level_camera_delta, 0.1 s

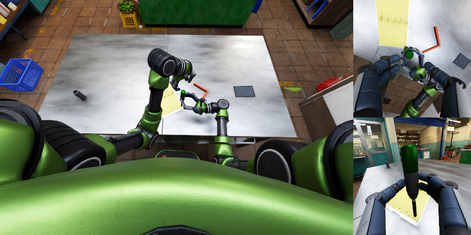R 43 672 389, -84 1 54, 54 0 84, 23, tips 0 -21 145, 12 19 146, -12 19 146. L 34 527 389, 9 98 17, 88 -16 44, 50, tips 0 34 145, 12 -33 146, -12 -33 146. Base. Camera 1577, 0 93 36, 100 0 0

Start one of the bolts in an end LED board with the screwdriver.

R495502502500500500485t500521491i500483494m500483493 Lt500500500i500500500m500500500 B500500500
